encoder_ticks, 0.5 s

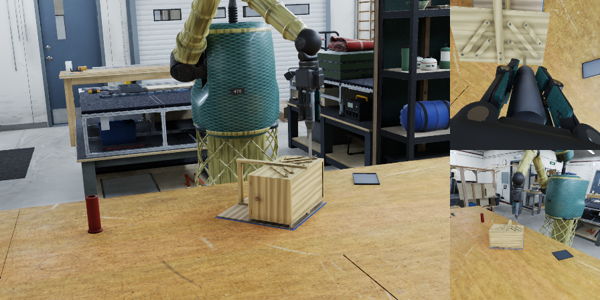R joints 137 -16 33 82 -14 -54 -1, 739 211 325, 0 1 -100, -70 72 0, 31. Torso joints 673. Base. Camera 2517 -100 626, -97 1 -22, 3 100 -5
3611,1871,2421,2986,1889,1431,2032,31,673,0,0,2048

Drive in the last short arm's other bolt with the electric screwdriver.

3608,1868,2421,2979,1890,1422,2031,23,673,0,0,2048
